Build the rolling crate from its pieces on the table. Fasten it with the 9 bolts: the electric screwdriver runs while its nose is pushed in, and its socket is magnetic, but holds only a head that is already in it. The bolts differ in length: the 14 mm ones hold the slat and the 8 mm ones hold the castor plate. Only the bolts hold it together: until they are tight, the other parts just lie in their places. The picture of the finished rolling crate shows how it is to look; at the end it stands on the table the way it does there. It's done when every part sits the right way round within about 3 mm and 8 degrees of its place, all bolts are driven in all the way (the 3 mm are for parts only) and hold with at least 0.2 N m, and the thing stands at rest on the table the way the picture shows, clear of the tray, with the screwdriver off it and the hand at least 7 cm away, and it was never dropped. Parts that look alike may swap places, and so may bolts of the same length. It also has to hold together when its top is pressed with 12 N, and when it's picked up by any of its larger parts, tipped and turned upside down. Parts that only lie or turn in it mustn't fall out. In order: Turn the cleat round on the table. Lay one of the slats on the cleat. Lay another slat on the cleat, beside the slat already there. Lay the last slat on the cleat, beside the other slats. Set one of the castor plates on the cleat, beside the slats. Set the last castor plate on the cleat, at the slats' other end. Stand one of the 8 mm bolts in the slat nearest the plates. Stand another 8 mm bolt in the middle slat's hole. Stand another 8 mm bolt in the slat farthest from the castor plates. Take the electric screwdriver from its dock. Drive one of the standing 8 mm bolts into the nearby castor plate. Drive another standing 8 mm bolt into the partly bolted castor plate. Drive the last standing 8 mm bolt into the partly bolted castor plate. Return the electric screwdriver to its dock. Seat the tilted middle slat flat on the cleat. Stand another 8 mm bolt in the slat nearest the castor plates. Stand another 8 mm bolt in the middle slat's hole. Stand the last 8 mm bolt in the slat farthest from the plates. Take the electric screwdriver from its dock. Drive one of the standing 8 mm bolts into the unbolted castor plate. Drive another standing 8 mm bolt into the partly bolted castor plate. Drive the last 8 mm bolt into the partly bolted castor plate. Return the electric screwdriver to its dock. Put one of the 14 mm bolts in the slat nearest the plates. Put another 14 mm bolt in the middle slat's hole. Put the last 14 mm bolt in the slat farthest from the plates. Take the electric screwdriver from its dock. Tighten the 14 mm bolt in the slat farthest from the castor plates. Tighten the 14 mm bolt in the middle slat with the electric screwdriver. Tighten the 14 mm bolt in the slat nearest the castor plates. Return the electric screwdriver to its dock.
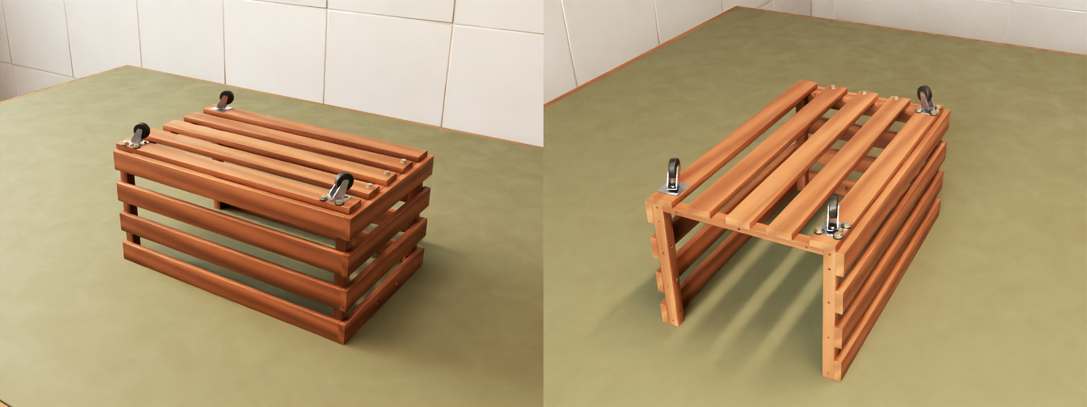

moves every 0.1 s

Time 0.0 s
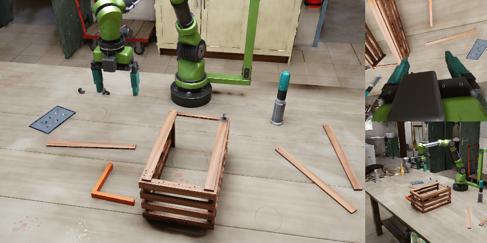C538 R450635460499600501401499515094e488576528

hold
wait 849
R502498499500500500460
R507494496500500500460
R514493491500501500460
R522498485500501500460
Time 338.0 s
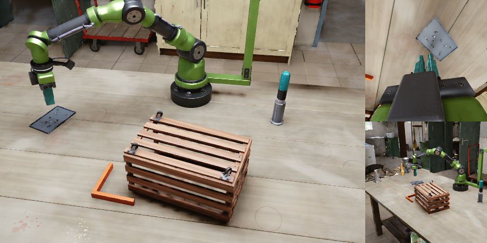C538 R377675505493600501452496587012e454598520

R474533526500494496500
R479536521500495496500
R485535515500496497500
R492530508500497499500
R497522503500498500500
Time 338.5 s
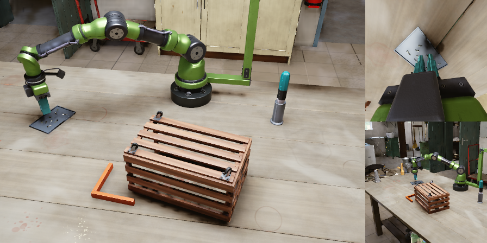C538 R367692515500600501444499583012e440613524

R498514501
R498508500500500500500
R500503499
hold
hold
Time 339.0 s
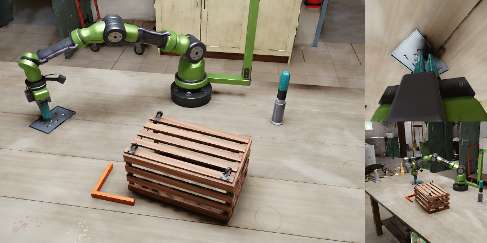C538 R366698515500600501443500582012e439615524

hold
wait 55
R499501500500501500500
R499503499500502500500
R500504499500502500500
R500505499
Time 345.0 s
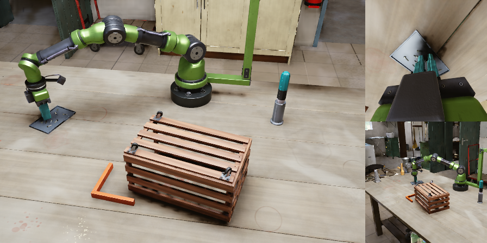C538 R366699515500600501445499583012e439616524

R500505500500501500500
R499504500
R499504500
R499503500
R500502499500500500496
hold
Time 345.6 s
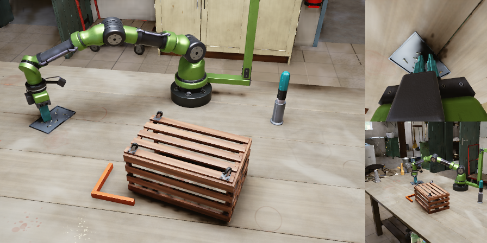C538 R365701515500600501446500584011e438617524

hold
hold
R499502501501500500497
hold
hold
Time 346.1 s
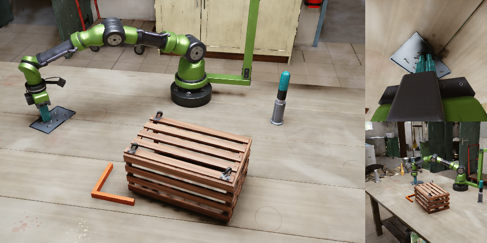C538 R366701514501600501445500584006e438618524

R500502502500500501504
hold
hold
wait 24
R501500500
R501496500
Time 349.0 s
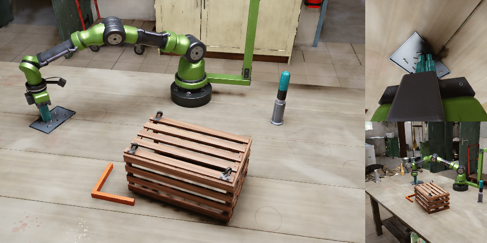C538 R366701515500600501445499584006e438617524

R503489498
R505481497
R511475493499501503500
R518472488499502506500e527465489
R525471483499503507500
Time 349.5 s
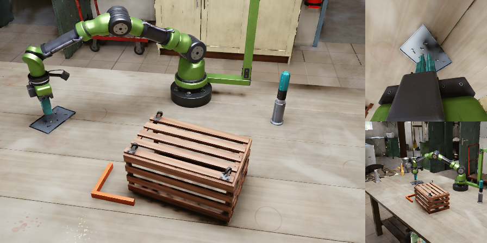C538 R371690511495600500446497584006e446606522

R532472480498503507500
R536475477498502507500
R537478476498502507500
R538480475498502507500
R540482474498502507500
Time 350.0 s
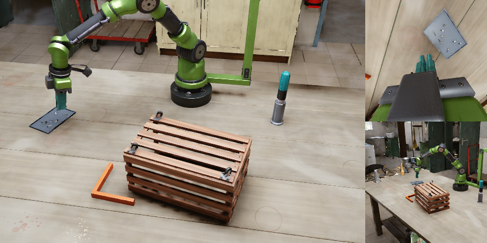C538 R391676499480598496451494587006e470586519

R540484474498502507500
R540485474498502507500
R540486474498503506500
R540488475497503506500
R541488474497502506500
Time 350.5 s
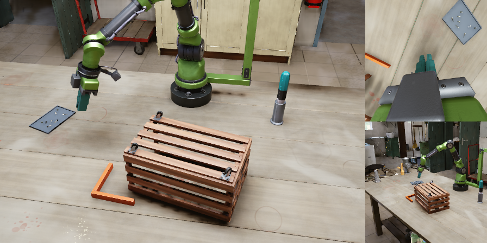C538 R411669486467594493455491589006e491577524

R542487473498502506500
R543487473498502507500
R544489474497502507500
R543491474497502506500e524498507
R542491473498502506500
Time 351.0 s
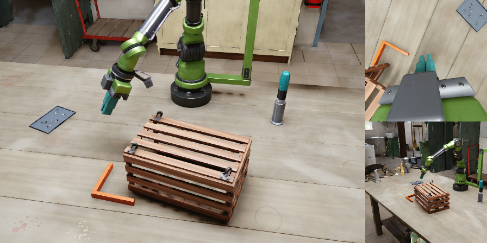C538 R437661471454588488460491591006e506573530

R542491472498502506500
R541491472497502506500
R541491473497502506500
R541491474497502506500
R542492474497501506500e518506495
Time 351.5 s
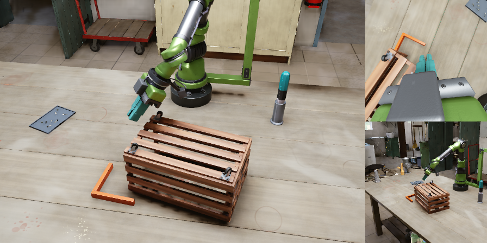C538 R458657457444581486464491593006e519576529

R543492474497501507500e512505493
R543493473497502507500e512507490
R544494473497502506500e515510486
R544495472497501506500
R543495472496501507500e519516482
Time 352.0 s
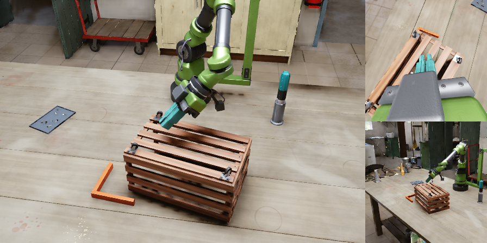C538 R485652441432572483468493595006e528581522

R543495473496501507500
R542495474496501507500e520521481
R543496474497501507500e519523479
R541496474496502508500
R541498473496501508500
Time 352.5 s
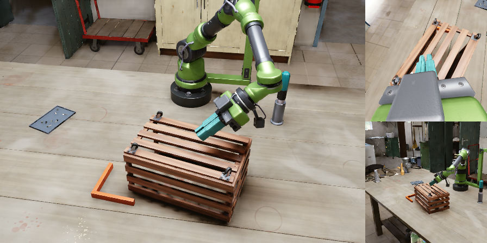C538 R509649427422560480472496596006e540594511

R542500472496501508500
R540504475495501509500
R536508479495501509500
R525512484496500507500
R512516490498500504500
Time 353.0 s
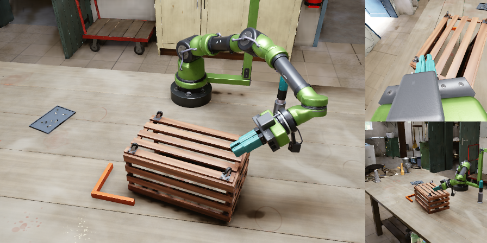C538 R529653415414546478475500597006e550618499

R502514494
R498509497499500500500
R498504499
R499501500
hold
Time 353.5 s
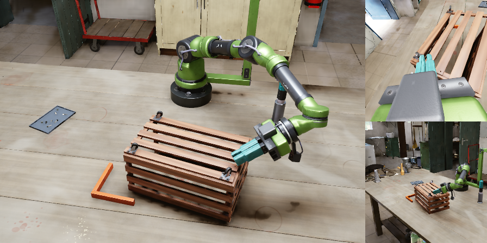C538 R529657413413544478475501597006e551622498

hold
hold
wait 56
R500502499
R500504499
R500505499
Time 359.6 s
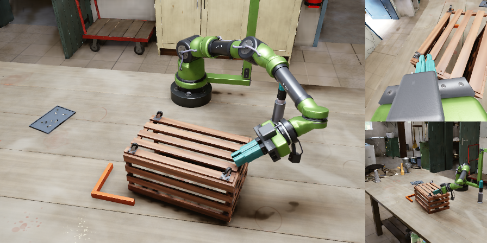C538 R529658413413544477475501597006e551622498

R500504499
hold
R500502500
R499502500
hold
R498502500
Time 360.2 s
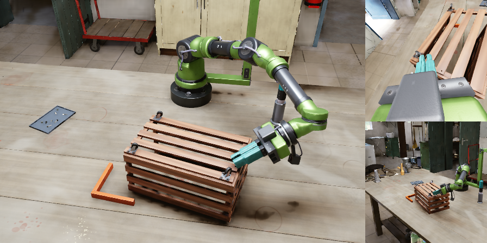C538 R529659413413544477475501597006e551623497

hold
R498502500
R498502500
R498502499
R499501499
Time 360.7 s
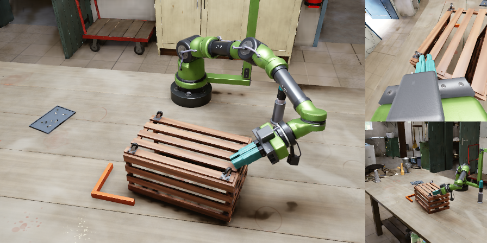C538 R528660412413544478475501597006e550623497

hold
R499501500
R500502500
hold
R501501500
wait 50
R500501500500500500515
R500501500500500500505
hold
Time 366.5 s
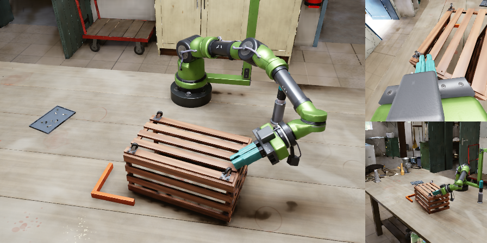C538 R528660412413544477475501597006e551623497

hold
hold
hold
hold
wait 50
R502498501
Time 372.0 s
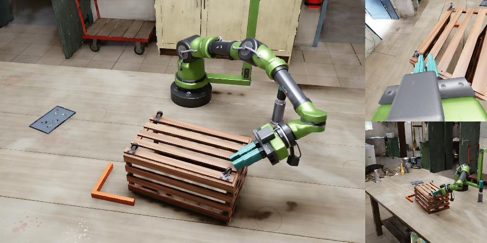C538 R528660412413544477475501597011e551623497

R506494502
R506489503500500499500
R497487505499502498500
R486486510498504496500
R476487516497505494500
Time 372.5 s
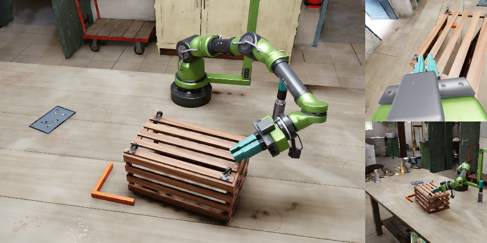C538 R527654415414547479478503598011e550618500

R469489522497506492500
R464491527497507491500
R460494530497508492500
R458496530497508493500
R458497530498508493500
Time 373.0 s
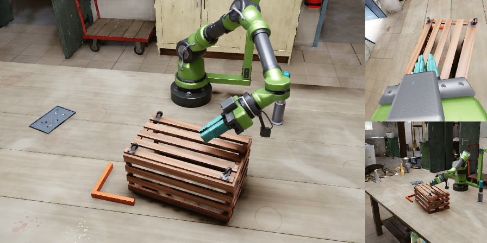C538 R507650430420558486492512599011e541595511

R459498530498508493500
R459500530498508494500
R458501530498507494500
R457501530498507494500
R459502529499508494500
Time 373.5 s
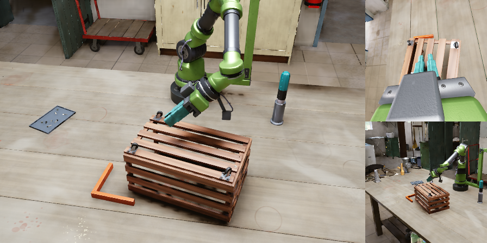C538 R485650444426567494505515599011e528582521

R460502529499508495500
R460502529499508495500
R459503529499508495500
R459504530499508495500
R459504531499508495500
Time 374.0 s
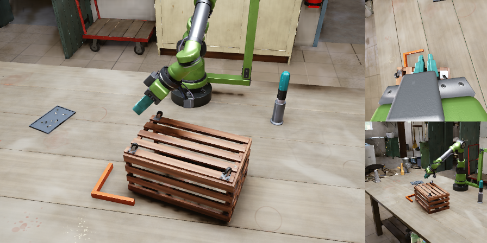C538 R460652462434575504524516596011e516575528

R459504531499508496500
R459505530499508496500
R459506529499508496500
R459507528500508496500
R459508528500508496500
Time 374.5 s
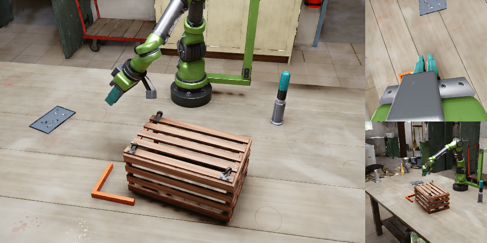C538 R436655478442580513540514591011e508574529

R459508528500508497500
R459508528500508497500
R459510529500508497500
R459511530500508497500
R460511530500509497500
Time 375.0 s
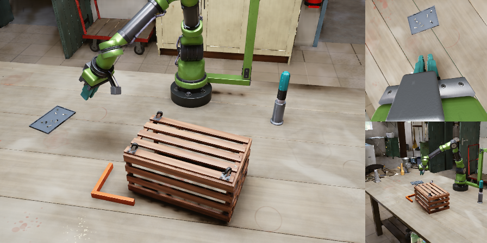C538 R413661494450584522554511583011e499577521

R460512531500509497500
R460514530500508497500
R461516529501509497500
R463518527501509498500
R464520527501509498500
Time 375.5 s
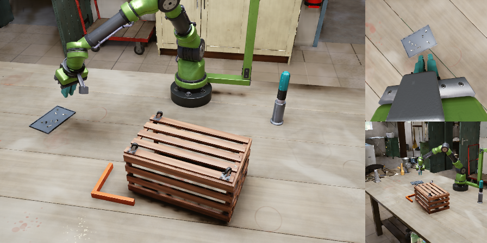C538 R391669511460586531569506572011e481586512

R465523526502509498500
R466527525502510498500
R469531523502510498500
R475533518502508499500
R482531512501506499500
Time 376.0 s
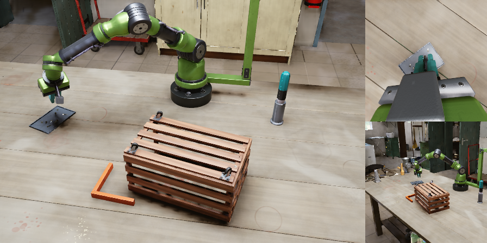C538 R374683523470587540580500559011e460602508

R490527506501504500500
R495522502
R498514500500501500500
R500507500
R500503500
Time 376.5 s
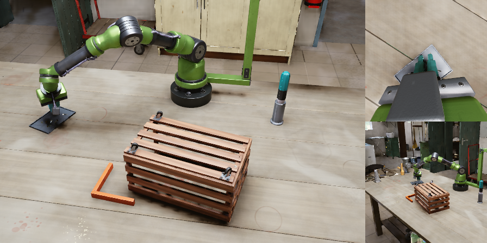C538 R370696526474586543584499554011e454610507

hold
hold
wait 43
R500501499
R500503499
R500505499
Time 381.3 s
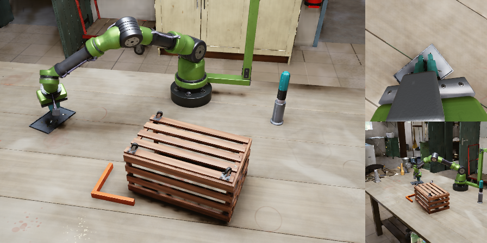C538 R370697525473586543584499555011e454611507

R500505499
R500505499
R500505500
R500504500
hold
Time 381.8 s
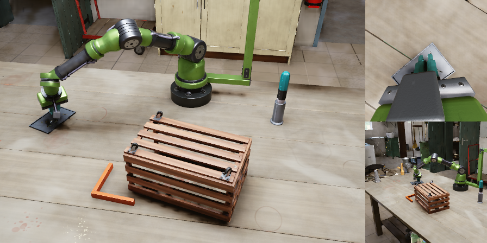C538 R370699525473586543584499554011e453612506

R500500500500500500497
hold
hold
hold
R500501500500500500497
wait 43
R500499500
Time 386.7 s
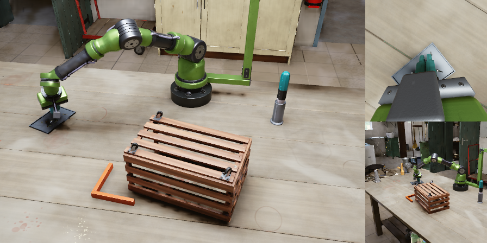C538 R370699525473586543584499555006e453612506

R500495500
R501488499500499501500
R502481498
R506473495499498501500
R512466490499495503500
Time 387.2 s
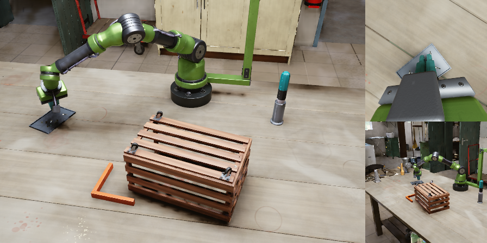C538 R372691524471586541583500556006e457606507

R519463485499492505500
R527464480499491506500
R532467478499490506500e544466507
R535471476499490506500
R537474475500491506500
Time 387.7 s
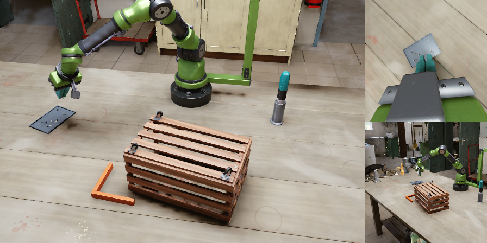C538 R387672513455583532570511570006e480588510

R538477474500492506500
R539480474500492507500
R541482473501492507500
R542483472501492507500
R542484471501492507500
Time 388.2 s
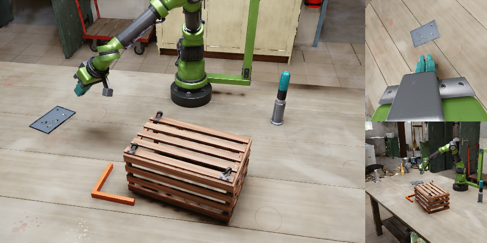C538 R407661500441577524557519580006e505579517

R542485471501492507500
R541485472502493507500
R541486472502493507500e527499513
R542488472502493507500
R543489472502493508500e521501511
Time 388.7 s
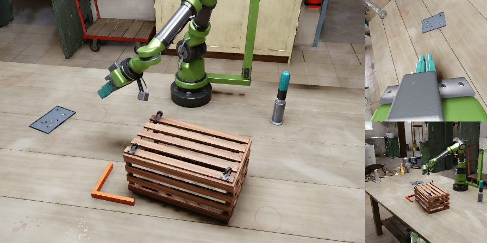C538 R433652483426566515539524589006e522578525

R542490471502493508500e512500510
R542491471502493508500e506499507
R543492472503493508500e504500503
R543492473503494508500e504502498
R544492472503494508500e506505493
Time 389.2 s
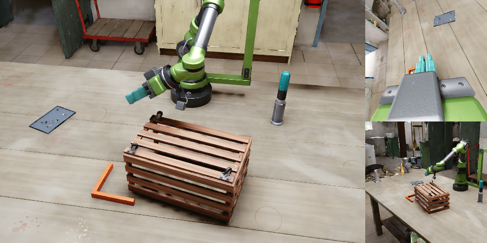C538 R458647467415553506523526594006e526578528

R544493472503494508500e508507489
R545495472503494508500e510509486
R545496472504494509500e511512483
R546496472504494509500e512515481
R546497473503495509500e516518480
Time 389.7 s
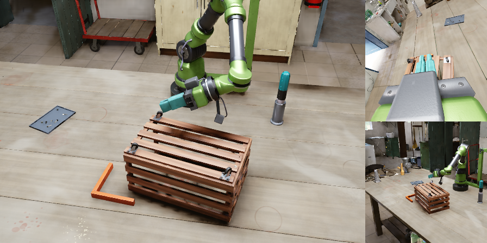C538 R484644452407538499508522597006e532584520

R545499473504495509500e519522479
R545500473504495510500
R545500474504495510500e525530481
R546501475505495511500
R545501475505495511500e522538481
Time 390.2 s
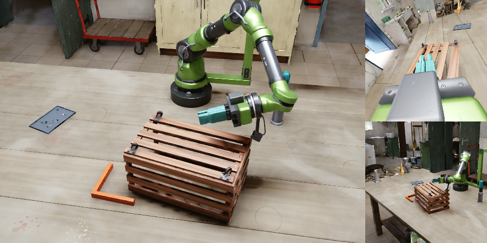C538 R510643438402520492495515599006e545599509

R545503474505496512500
R543507474505496512500
R541513477505496513500
R534516480505497513500
R523519486504497510500
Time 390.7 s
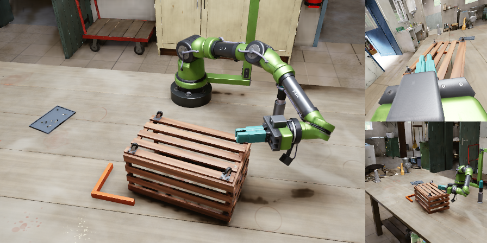C538 R533649425401498487487504599006e557631500

R510521492503498505500
R501518495
R497511497500500501500
R497505499
hold
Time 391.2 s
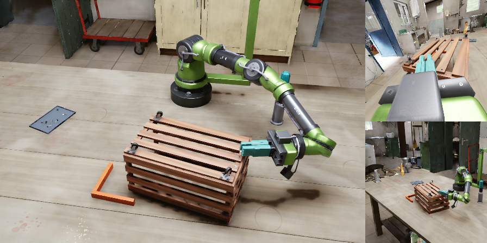C538 R535657423401493486486501599006e556641497

hold
hold
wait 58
R500502500
R499506499
R499507499
